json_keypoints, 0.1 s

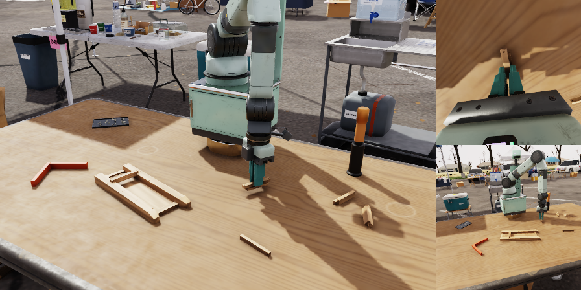R 262 222 37, 1 -1 -100, 50 86 0, 11. Camera 1232 675 616, -78 -47 -40, -52 86 0
{"arm": {"points": [261.5, 223.0, 157.0, 254.6, 208.7, 37.0, 270.0, 235.2, 36.9]}}

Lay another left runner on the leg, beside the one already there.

{"arm": {"points": [277.3, 209.3, 182.9, 268.8, 197.8, 63.0, 286.5, 219.3, 62.9]}}
